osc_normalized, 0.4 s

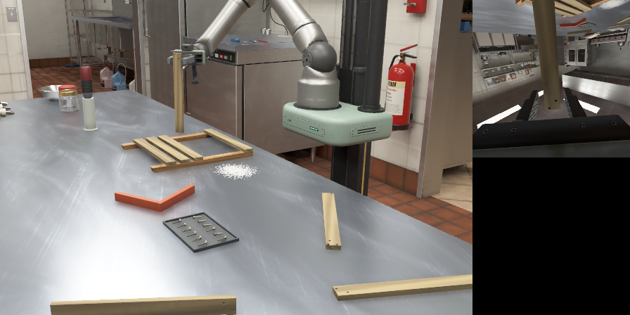R 475 -194 241, 71 71 0, -71 71 0, 44. Base. Camera 1177 1420 455, -47 -83 -30, -87 50 0

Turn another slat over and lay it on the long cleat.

[0.000, 0.000, 0.000, 0.000, 0.000, 0.000, 0.71, 0.000, 0.000, 0.000]
